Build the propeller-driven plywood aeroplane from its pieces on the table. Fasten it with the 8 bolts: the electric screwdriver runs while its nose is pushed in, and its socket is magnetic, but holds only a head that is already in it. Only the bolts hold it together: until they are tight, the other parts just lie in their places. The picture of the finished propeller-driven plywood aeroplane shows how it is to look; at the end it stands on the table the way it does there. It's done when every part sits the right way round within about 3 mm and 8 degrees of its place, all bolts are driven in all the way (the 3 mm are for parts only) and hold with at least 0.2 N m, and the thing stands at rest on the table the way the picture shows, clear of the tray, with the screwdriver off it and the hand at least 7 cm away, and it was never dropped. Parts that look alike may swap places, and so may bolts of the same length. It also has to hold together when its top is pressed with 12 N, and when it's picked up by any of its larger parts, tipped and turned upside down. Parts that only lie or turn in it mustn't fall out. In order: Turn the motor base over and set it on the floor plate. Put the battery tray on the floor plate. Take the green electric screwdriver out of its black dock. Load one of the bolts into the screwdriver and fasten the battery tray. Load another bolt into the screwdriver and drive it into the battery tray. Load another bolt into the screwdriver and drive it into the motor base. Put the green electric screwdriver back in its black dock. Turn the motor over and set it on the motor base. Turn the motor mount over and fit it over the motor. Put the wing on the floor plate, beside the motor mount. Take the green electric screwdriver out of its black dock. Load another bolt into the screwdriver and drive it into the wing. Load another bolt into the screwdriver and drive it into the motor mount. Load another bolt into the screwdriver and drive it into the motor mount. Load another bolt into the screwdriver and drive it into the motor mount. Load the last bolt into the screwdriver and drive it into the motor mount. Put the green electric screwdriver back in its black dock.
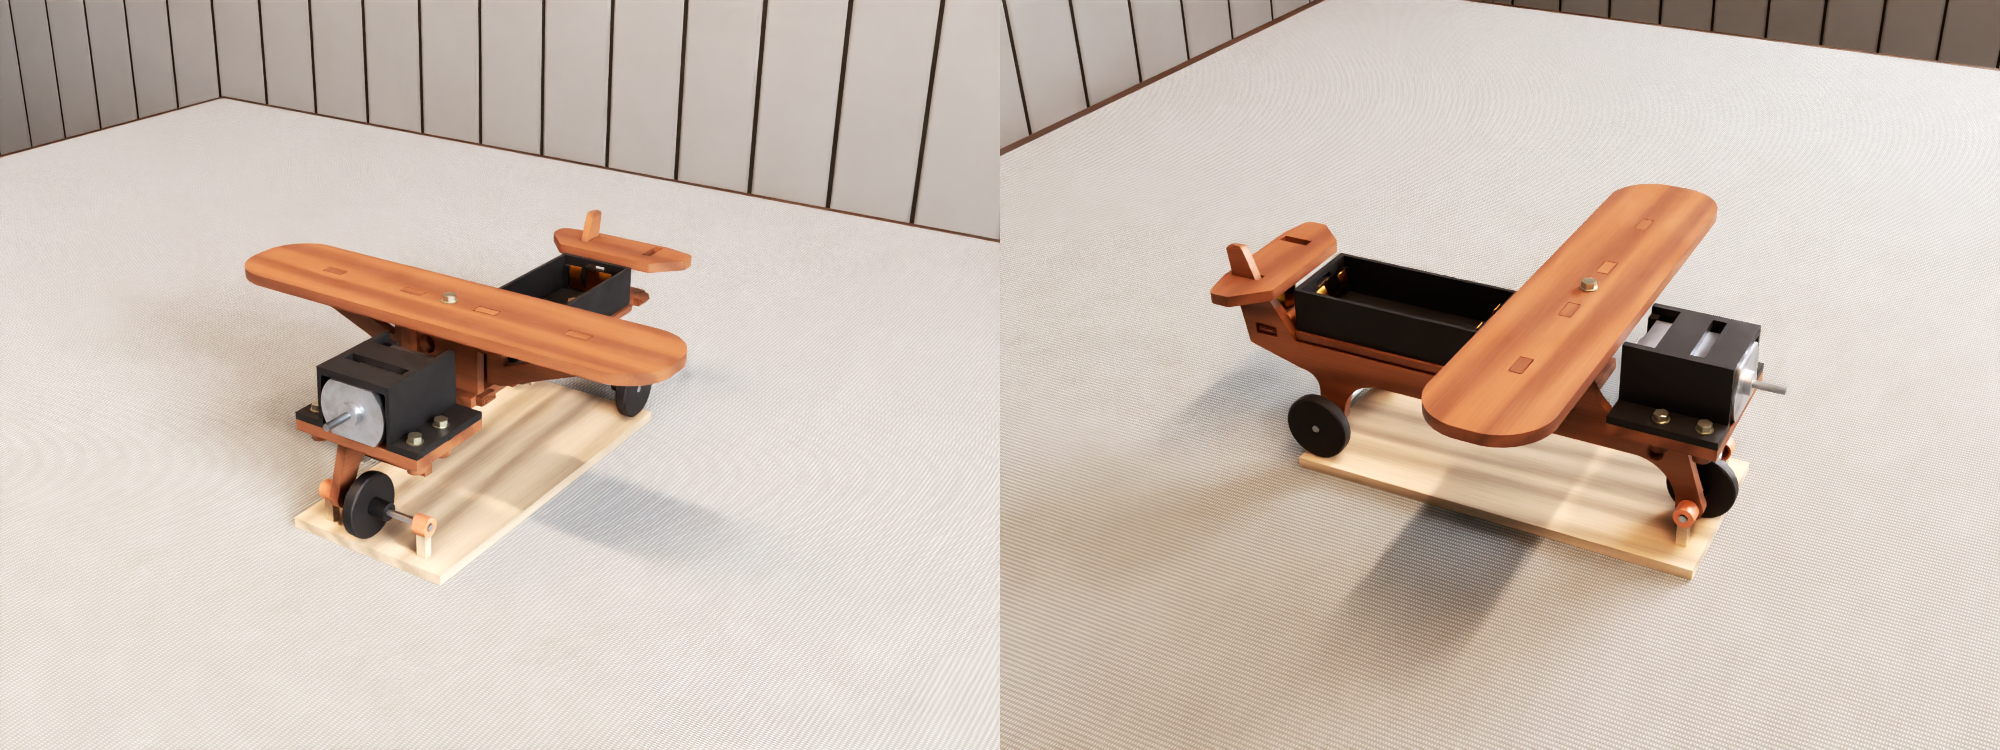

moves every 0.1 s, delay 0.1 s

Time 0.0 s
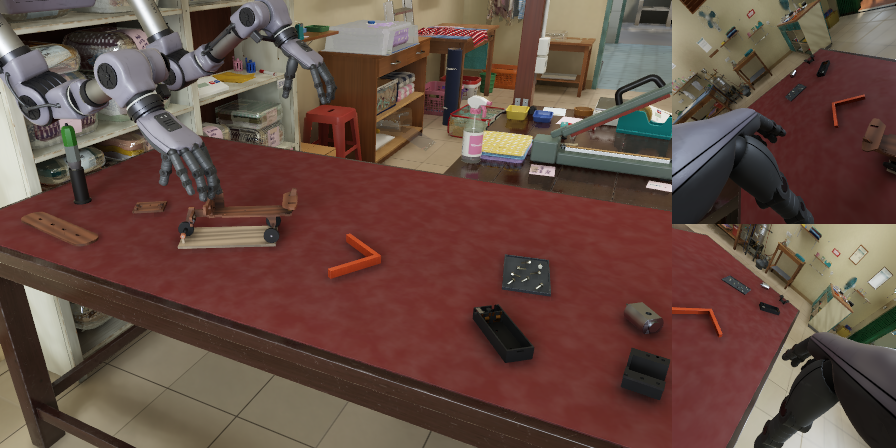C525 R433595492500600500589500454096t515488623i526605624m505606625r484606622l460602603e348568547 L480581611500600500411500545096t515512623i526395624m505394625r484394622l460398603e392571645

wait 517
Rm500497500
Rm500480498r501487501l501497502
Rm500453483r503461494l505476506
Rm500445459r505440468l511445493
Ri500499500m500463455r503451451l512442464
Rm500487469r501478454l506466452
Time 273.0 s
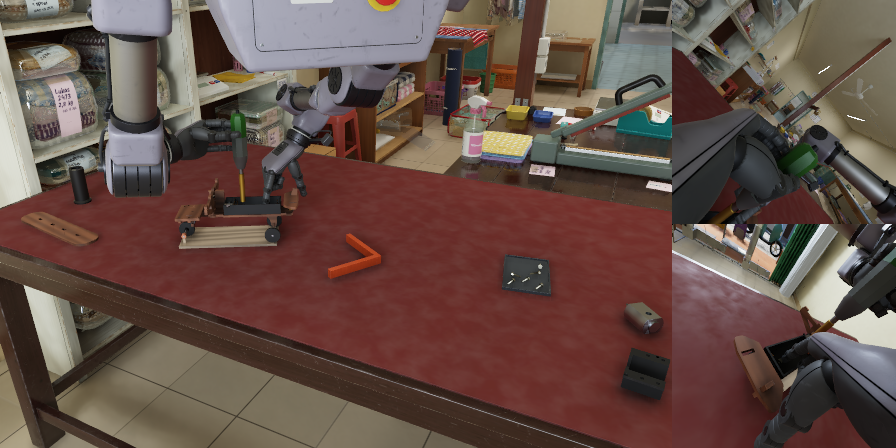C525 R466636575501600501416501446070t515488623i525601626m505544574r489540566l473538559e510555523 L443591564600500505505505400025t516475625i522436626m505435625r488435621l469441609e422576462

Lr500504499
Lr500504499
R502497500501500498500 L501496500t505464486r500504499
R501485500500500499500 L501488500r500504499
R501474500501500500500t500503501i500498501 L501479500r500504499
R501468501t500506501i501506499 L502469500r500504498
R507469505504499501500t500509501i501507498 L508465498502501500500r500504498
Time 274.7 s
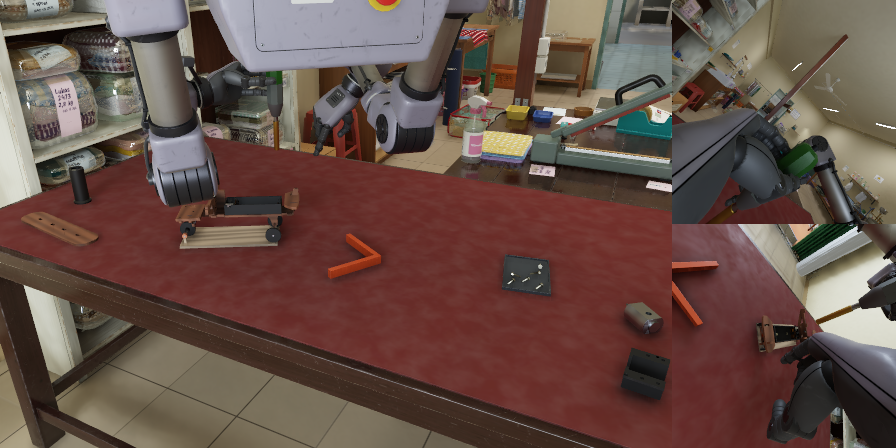C525 R501603590487584552422524442033t515523608i525599627m505544574r489540566l473538559e539575504 L466558557600504493492521403025t516475625i522436626m505435625r488435621l469441609e441578461

R548504481510487495500t500499500i500501500 Lr500504499
R547510476507487494500t501499499i500496501m500500498r500500498l500500499 Lr500504499
R546515473504486493500t501501498i500490502m500500497r500500497l500500497 Lr500504499
R545519472501486493500t500505498i499489502m500500497r500500497 Lr500504499
R543522471499487493500t500504499i500492501m500500497r500500497l500500498 Lt504464486r500504498
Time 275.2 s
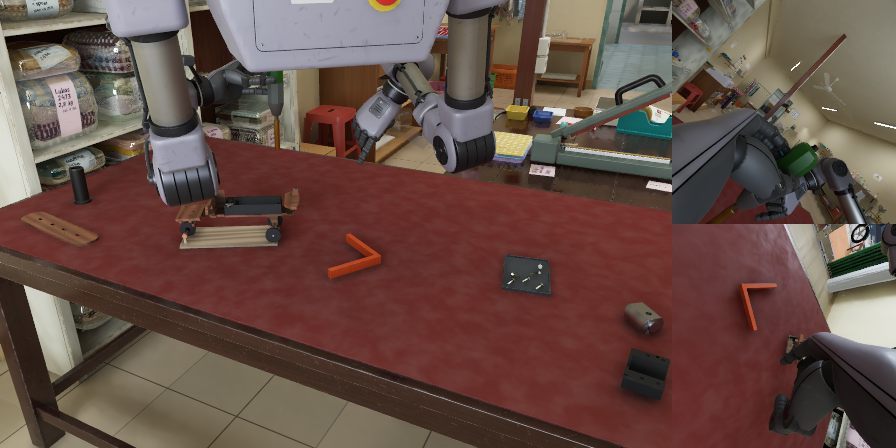C525 R522606580481578560438538431027t516527607i525594628m505544572r489540564l473538558e560577495 L466558557600504493492522403025t516475625i522436626m505436625r488435621l469441609e441578461

R540523471497488493500i500496500m500500497r500500497l500500498 Lr500504498
R538522471496488493500t500501500i500498500m500500497r500500497l500500498 L500499500r500504499
R538523470494489493500t500502500i500498500m500500497r500500497l500500498 Lr499503499
R539524470493491493500t500502499i500497499m500500497r500501497l500501498 Lr500503499
R539523470492493494500t500504499i500496499m500500497l500501498 Li499520492r500504499
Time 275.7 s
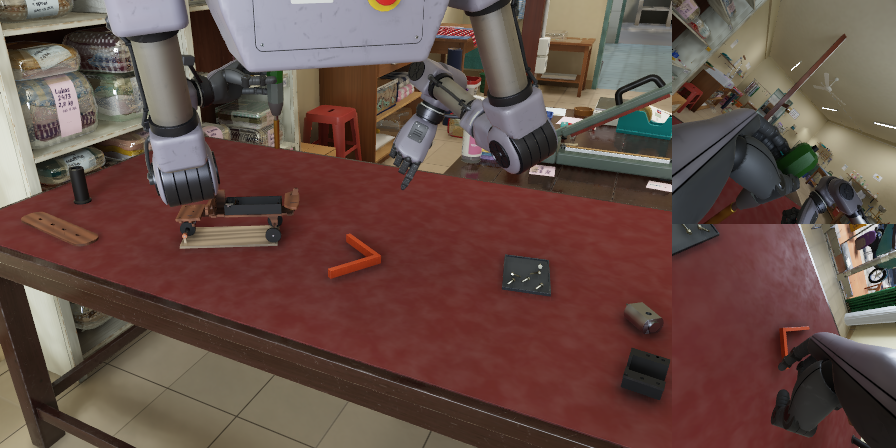C525 R545619563479584550462540417017t516532607i524585629m505544567r489540559l473538554e584571483 L466558557600504493492522403025t515475625i522436626m505435625r488435621l469441609e441578461

R540521470491494494500t500504499i500497499m500500497r500501498l500501498 Lt505464486r500504499
R540519470490496494500t500505500i500496499r500501498l500501498 Li499520493r500504499
R541519468490498495500t500504500i500496499m500501498r500501499 Lr500504499
R541518468490499495500t500504499i500495498r500501499l500501499 Lr500504499
R542517469489499495500 Lr500504499
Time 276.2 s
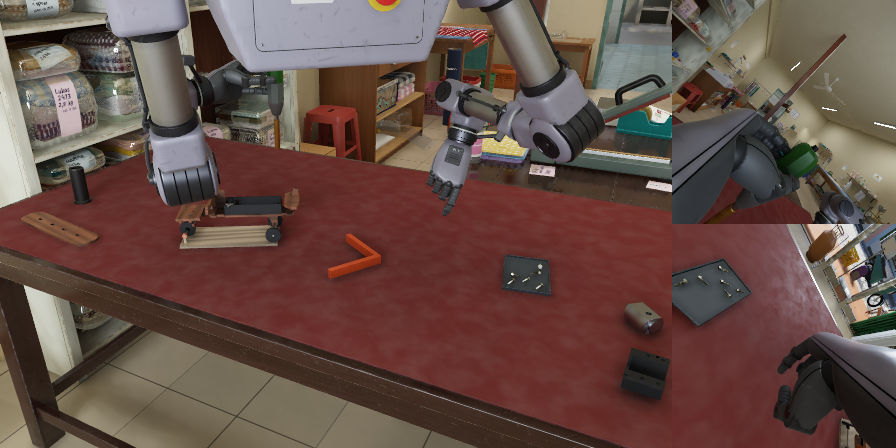C525 R566630547484592535472530409008t516538606i523577627m505545563r488542556l472540551e599562478 L466558557600504493492522403025t515475625i522435626m505435625r488435621l469441609e441578461

R541516470489499495500i500498499 Lr500504498
R542517469489499495500t500501500 Lr500504498
R541517468489499495500 Lr500504499
R540518467489499494500 Lr499503499
R539517468489499494500 Lr499503499
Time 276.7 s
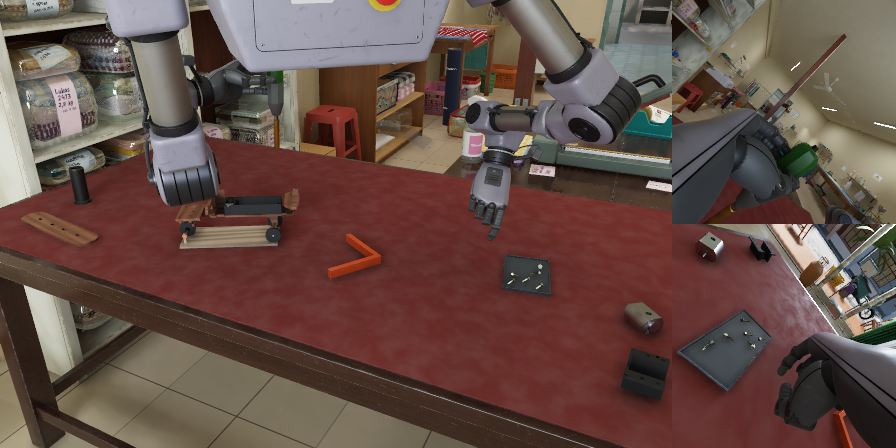C525 R586638532491598518475516404004t516541605i523575625m505545563r488543555l472540551e606556475 L466558557600504493492522403025t515475625i522435626m505435625r488435621l469441609e441578461

R539517470490499495500 Lr499504499
R534514475491499495500 Lr499504499
R526511481493499496500 Lr499504499
R514507489495500498500 Lr499504499
R506503496498500499500 Lr499504499
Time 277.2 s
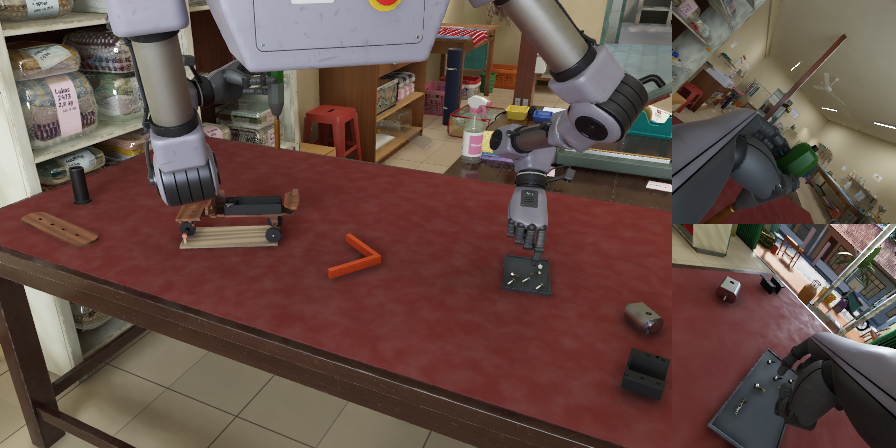C525 R605646517499600501478501403004t516541605i523575625m505545563r488543555l472540551e607556474 L466558557600504493492522403025t515475625i522435626m505435625r488435621l469441609e441578461

Lr499504499
R500500500 Lr499504499
Lr499504499
Lr499504499
Rt500499500 Lr499504499
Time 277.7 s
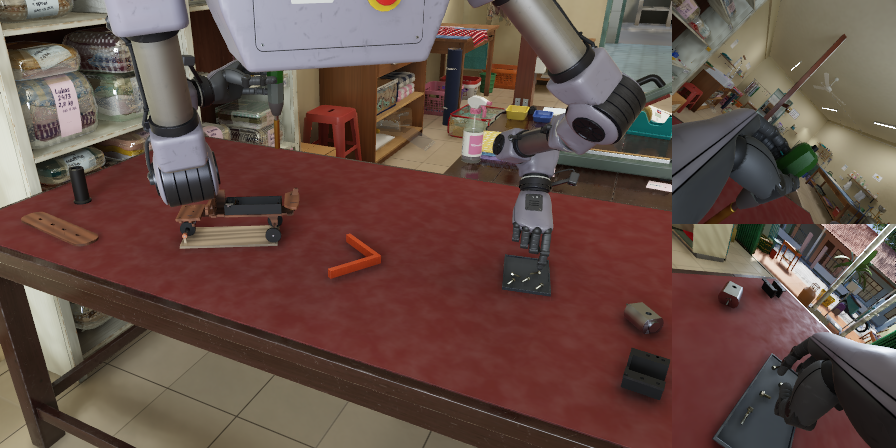C525 R605646516500600500478500403004t516541605i523575625m505545563r488543555l472540551e606556474 L466558557600504493492522403025t515475625i522435626m505435625r488435621l469441609e441578461

Rt499492504i500502498m500499503r500499503l500499502 Lt506465486r499504499
Rt500482506i501504493m500498507r500498507l501497505 Lr499504499
Rt499475507i501508491m500500508r500499507l500499506 Li499521492r499504499
Rt500480504i501506493m500500506r500499506l500499505 Lt504465487i499521492r499504499
Rt500488502i501503496m500500505r500499505l500500504 Lr499503499
Ri500500498r500499503 Lr499503499
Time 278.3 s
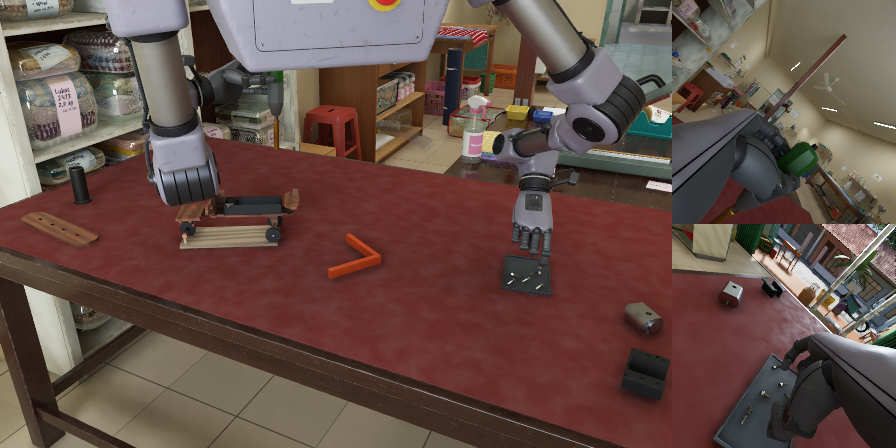C525 R605646516500600500478500403031t515517613i524581616m505544571r489541563l473538557e606556474 L466558557600504493492522403025t516475625i522435626m505435625r488435621l469441609e441578461

Li499521492r499503499
Rt500501497i500498497 Li499521492r499504499
Rt500505495i500495495 Li499521492r499504499
Rt500508496i499492496 Li499521492r499504499
Rt500510498i499491498 Li499521492r499504499
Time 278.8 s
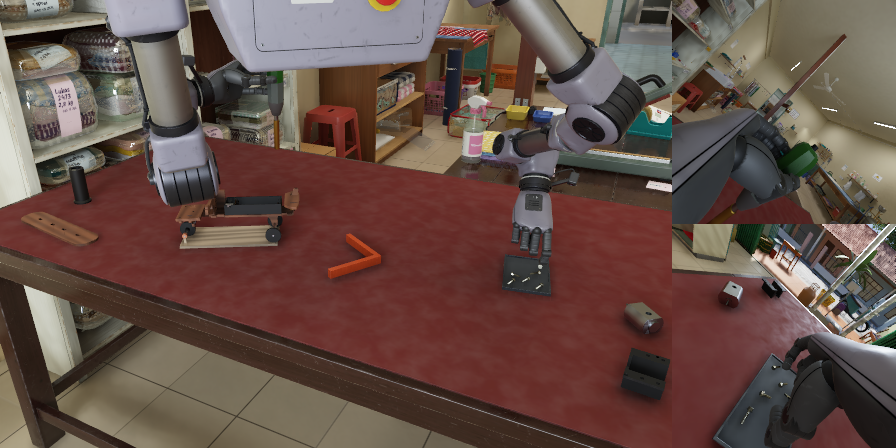C525 R605646516500600500478500403028t516517609i524576610m505543574r489540566l473538559e606556474 L466558557600504493492522403025t516475625i522435626m505435625r488435621l469441609e441578461

Rt500511500i499490500 Li499521492r499504499
Rt500511500i499489500 Li499521492r499504499
Ri500495500 Li499521492r499504499
Ri500495500 Li499521492r499504499
Rt500496500i500499500 Lt504465487i499521492r499504499
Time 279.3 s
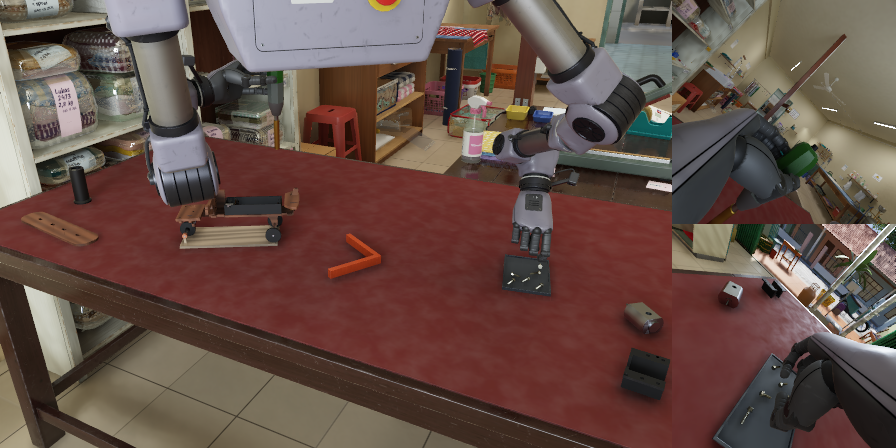C525 R605646516500600500478500403008t516530609i522563610m505543574r489540566l473538559e606556474 L466558557600504493492522403025t516475625i522435626m505435625r488435621l469441609e441578461

Rt500498498i499492497m500500499r500500499l500500499 Li499521492r499504499
Rt501508495i499486493m500500497r500500497l500500497 Li499521492r499504499
Rt502518491i498482489 Li499521492r500504499
Rt502515494i499490494m500500497r500500497l500500498 Li499521492r500504499
Rt499495504i501512506m500500503r500500503l500500503 Li499521492r500504499
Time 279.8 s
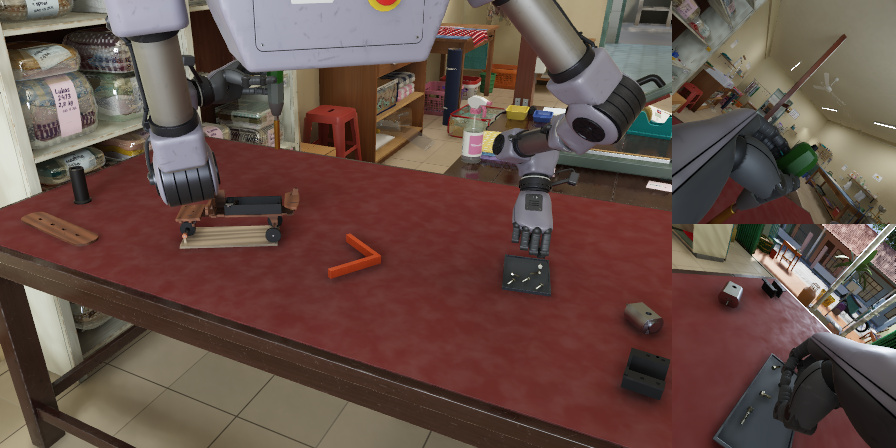C525 R605646516500600500478500403000t516538603i521549604m505543571r489540563l473538556e606556474 L466558557600504493492522403025t516475625i522435626m505435625r488435621l469441609e441578461

Rr500500503 Li499521492r500504499
Li499521492r500504499
Ri500503502 Lt503465487i499521492r500504499
Li499521492r500504499
Li499521492r500504498
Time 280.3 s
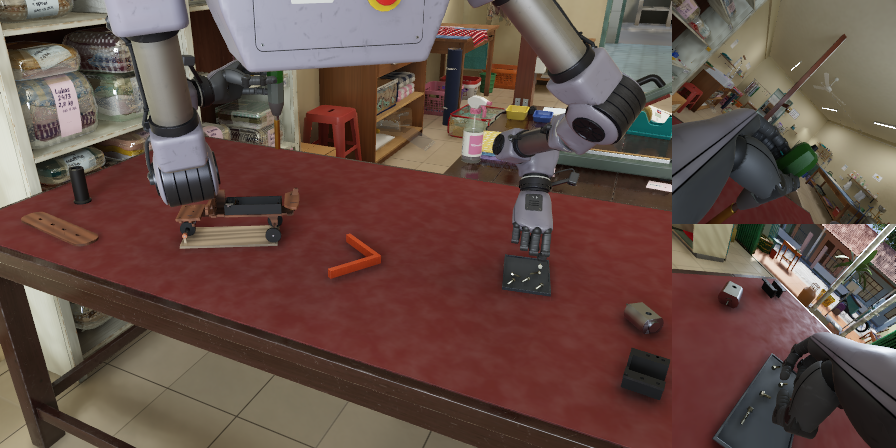C525 R605646516500600500478500403005t515532608i522561610m505543574r489540566l473538560e606556474 L466558557600504493492522403025t515475625i522435626m505435625r488435622l469441609e441578461

Lr500505498
Lt505465487r500505498
Lr499504499
Lr499504499
Lr499504499
Lr499504499
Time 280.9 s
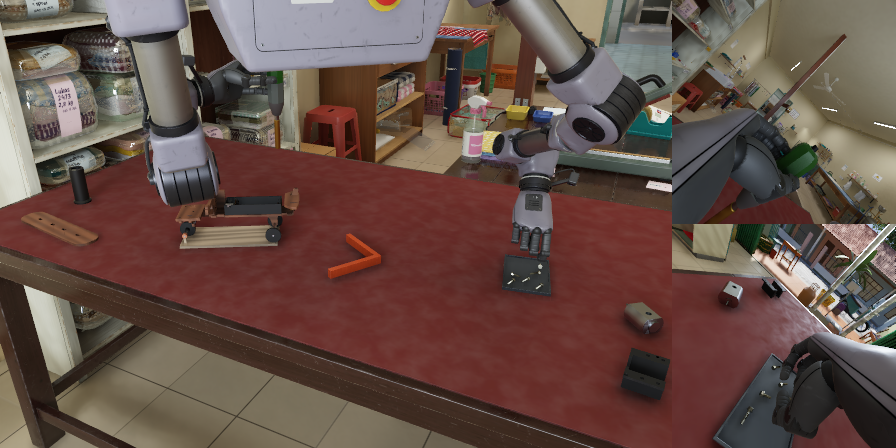C525 R605646516500600500478500403005t515532608i522561610m505543574r489540566l473538560e606556474 L466558557600504493492522403025t515475625i522435626m505435625r488435621l469441609e441578461

Lr499504499
Lr499504499
R500502501 Lr499504499
R501509501 Lr499504499
R501517500 Lr499504499
R500522500 Lr499504499
R500522500 Lr499504499
R500517501 Lr499504499
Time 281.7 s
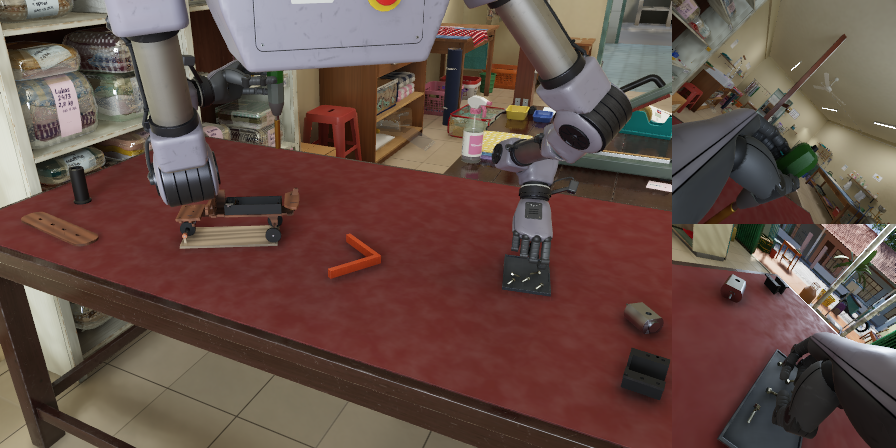C525 R606653516500600500477500403005t515532608i522561610m505543575r489540566l473538560e599562476 L466558557600504493492522403025t515475625i522435626m505435625r488435621l469441609e441578461

R500512501 Lr499504499
R500506500 Lr499504499
Lr499504499
Lr499504499
Lr499504499
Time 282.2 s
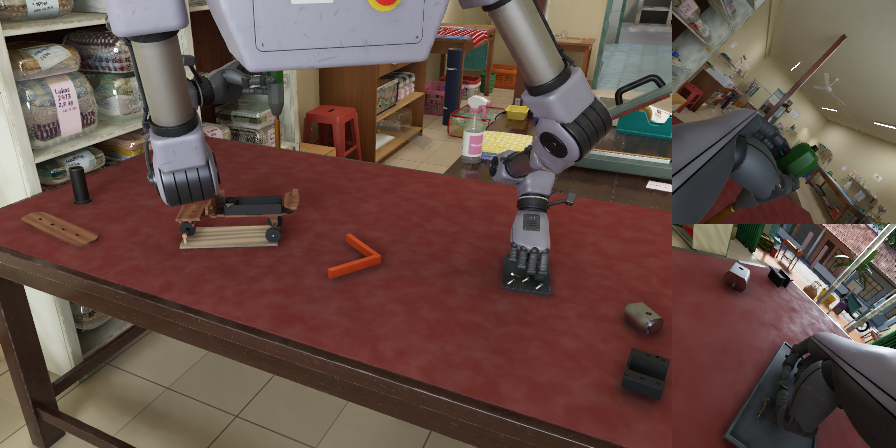C525 R606658516500600500478500403005t515532608i522560610m505543575r489540566l473538560e597564477 L466558557600504493492522403025t515475625i522435626m505435625r488435621l469441609e441578461

Lr499504499
Lr499504499
Lr499504499
Lr499504499
R500501501 Lr499504499
R500502501 Lr499504499
R500502500 Lr499504499
R500502500 Lr499504499
Lt506465487r499504499
Rt500503501i500499501 Lr499504499
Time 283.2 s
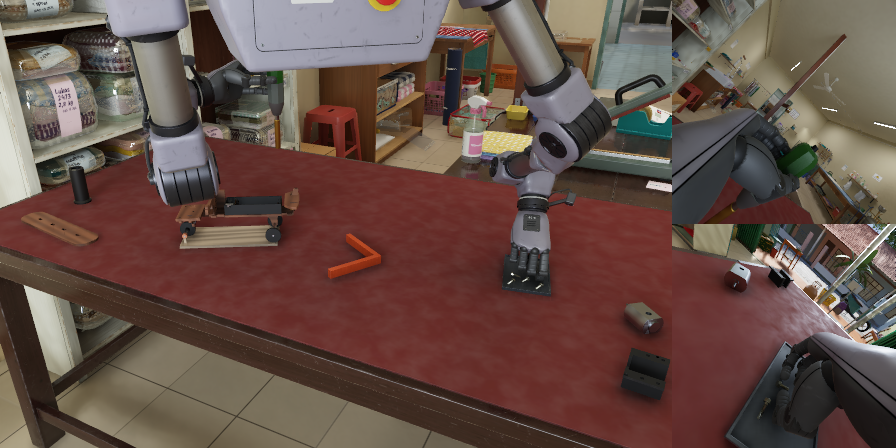C525 R606658516500600500478500403005t515532608i522560609m505543575r489540566l473538560e596564477 L466558557600504493492522403025t515475625i522435626m505435625r488435621l469441609e441578461

R499502500t500506501i499496501 Lr499504499
Lr499504499
R499503500i499495500 Lt504465487r499504499
Rt500502500i500495500 Lr499504499
R499502500500501500500i500495500 Lr499504499
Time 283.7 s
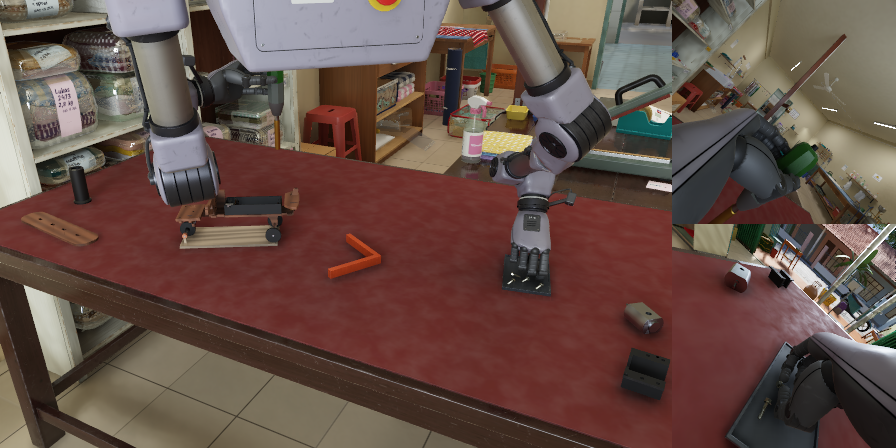C525 R606658516500600500478500403000t515538608i522554609m505543575r489540566l473538560e596565477 L466558557600503493492522403025t516475625i522435626m505435625r488435621l469441609e441578461

Rt500502501i500498501 Lr499504499
Rt500500499i500499499m500500499l500500499 Lr499504499
Rt501502498i500498498m500500497r500500498l500500498 Lr499504499
Rr500500497l500500497 Lr499504499
R499502500t501504499i500497499m500500497r500500497 Lr499504499
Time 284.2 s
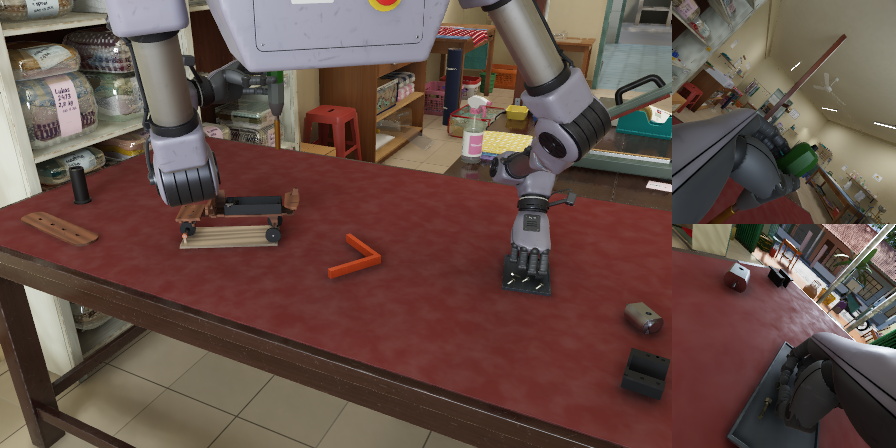C525 R606658516500600500477500403000t515539607i521552608m505543573r489540565l473538559e596565477 L466558557600504493492522403025t516475625i522435626m505435625r488435621l469441609e441578461

Rm500500497r500501497l500500498 Lr499504499
Lr499504499
Rm500500498l500501498 Lr499504499
Lr499504499
Lr499504499
Lr499504499
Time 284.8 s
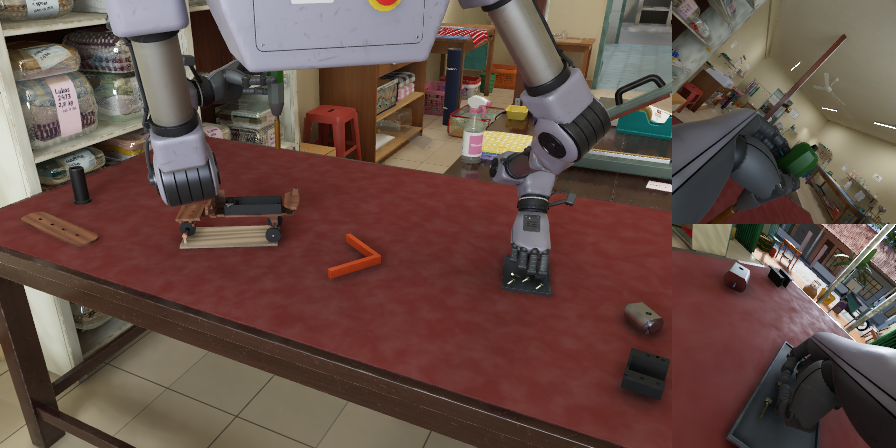C525 R606658516501600500477500403000t516539607i521552608m505543568r489541561l473539555e596565477 L466558557600503493492522403025t516475625i522435626m505435625r488435621l469441609e441578461

Lr499504499
R499500500 Lr499504499
R499499500 Lr499504499
R499496500 Lr499504498
R499492500 Lr499504498
R500485500i500496498r500500499 Lr499504499
R500479500m500500499 Lr499503499
